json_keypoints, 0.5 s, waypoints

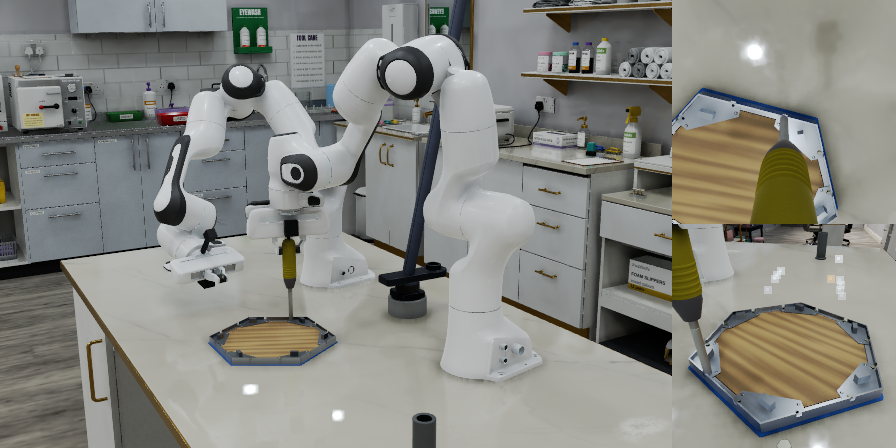R 429 -212 105, -20 94 -26, 98 21 0, 2. L 296 -76 196, -1 -2 -100, -97 25 0, 34. Camera 1062 1658 707, -45 -86 -23, -89 46 -2
{"right": {"points": [453.3, -325.8, 135.6, 418.2, -214.8, 104.6, 439.3, -210.2, 104.7]}, "left": {"points": [296.9, -72.9, 315.6, 269.9, -69.0, 195.7, 322.5, -82.4, 195.7]}}

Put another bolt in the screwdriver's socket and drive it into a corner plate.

{"right": {"points": [453.4, -325.8, 135.6, 419.1, -214.6, 104.6, 438.7, -210.3, 104.7]}, "left": {"points": [295.7, -72.7, 317.9, 272.3, -70.1, 197.9, 317.8, -82.1, 198.0]}}
